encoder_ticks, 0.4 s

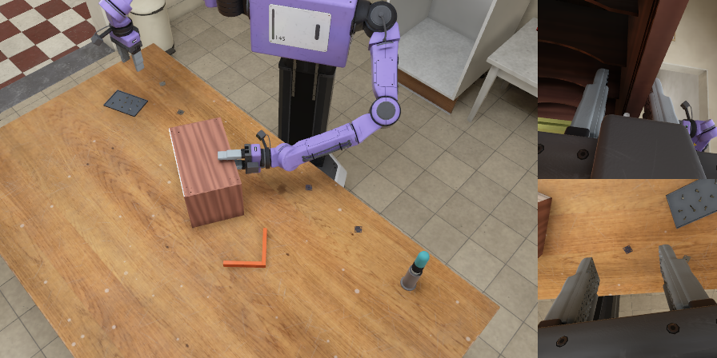R joints 82 109 112 116 -36 -127 -102, 333 -510 1087, 0 0 -100, -41 -91 0, 60. L joints 54 21 92 79 41 -22 -62, 536 -144 935, 34 -94 3, -1 3 100, 38. Torso joints 788. Base. Camera 1397 249 2122, -57 -16 -81, -26 96 0
2977,3289,3322,3370,1633,607,883,60,2658,2284,3097,2952,2510,1797,1337,38,788,0,0,2048

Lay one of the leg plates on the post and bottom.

2977,3289,3322,3370,1633,607,883,60,2647,2382,3099,3046,2508,1791,1336,38,788,0,0,2048
